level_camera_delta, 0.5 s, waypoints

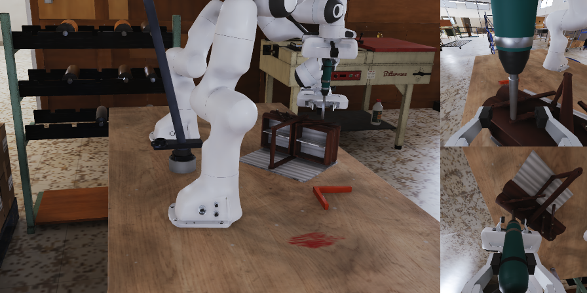R 410 301 1718, 1 100 -1, -100 1 4, 30. L 413 462 1739, -13 13 -98, -99 0 13, 56. Camera 674, 1 34 94, 100 -3 0

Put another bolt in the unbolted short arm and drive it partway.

R500496500500500500470 L500500500500500500500
